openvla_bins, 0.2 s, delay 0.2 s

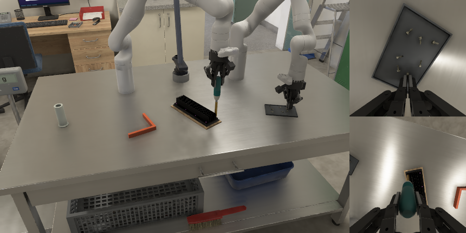R 186 -154 1279, 3 84 55, -89 27 -36, 31. L 565 -58 1453, 2 84 54, -31 -51 80, 2. Camera 778, -2 -84 -54

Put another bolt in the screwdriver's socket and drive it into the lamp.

128 129 129 128 128 128 0 124 121 124 128 127 129 3
